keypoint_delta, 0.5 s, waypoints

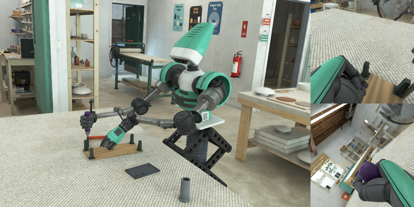R -305 494 1470, 68 -12 -72, -73 -9 -68, 0, tips 35 62 103, 20 35 71, 5 36 68, -9 32 63, -22 31 60. L -256 622 1444, -61 77 19, 29 0 96, 0, tips 21 -44 81, 17 -47 124, 6 -43 74, -10 -40 66, -22 -39 60. Base. Camera 686, 1 25 97, 100 -5 0

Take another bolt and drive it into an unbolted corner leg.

R500499500499502499499502499t499503499i501510483m501509488r498512492l499510488 L500500500t500500500i500498501m500500500r500500500
